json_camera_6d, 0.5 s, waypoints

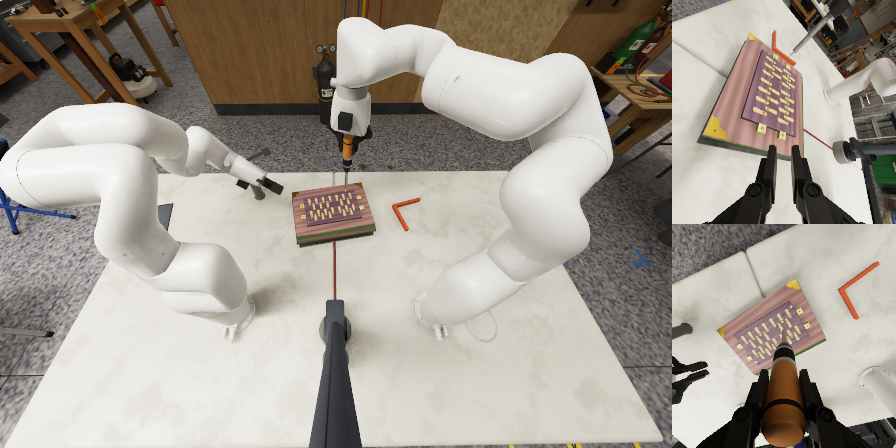R 37 -237 667, -1 54 84, 94 29 -18, 31. L -215 -130 800, 83 45 33, 22 29 -93, 15. Camera 794, 0 -53 -85
{"right": {"position": [0.037, -0.237, 0.667], "rotation": [0.341, -0.791, 0.507, 0.940, 0.293, -0.176], "gripper": 0.031}, "left": {"position": [-0.215, -0.130, 0.800], "rotation": [0.516, -0.845, -0.140, 0.219, 0.287, -0.933], "gripper": 0.015}}

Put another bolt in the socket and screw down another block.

{"right": {"position": [0.088, -0.239, 0.699], "rotation": [-0.158, -0.829, 0.537, 0.987, -0.131, 0.088], "gripper": 0.000}, "left": {"position": [-0.293, -0.121, 0.803], "rotation": [0.258, -0.828, 0.498, 0.614, -0.258, -0.746], "gripper": 0.012}}
